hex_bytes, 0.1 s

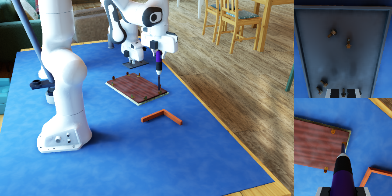R 49 533 1387, -1 100 0, 78 0 -63, 31. L -108 732 1799, 0 100 0, 60 0 -80, 10. Camera 758, -1 49 87, 100 2 0

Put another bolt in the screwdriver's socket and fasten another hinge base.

800800800800800800FEC7FE7FF823800800800E05
